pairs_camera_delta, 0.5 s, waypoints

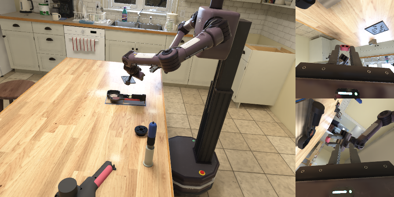R 35 -211 1500, -36 43 -83, 67 -51 -55, 22. L -55 -143 1440, 24 22 95, -83 -45 32, 25. Base. Camera 725, 9 -87 -48

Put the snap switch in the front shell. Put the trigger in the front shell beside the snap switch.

R: position x=+0 y=+0 z=+0 | L: position x=-67 y=+39 z=-16 rotation rx=-35.0 ry=-21.6 rz=-11.9 grip=-6 | base forward=+0 left=+0 turn_left=+0.0
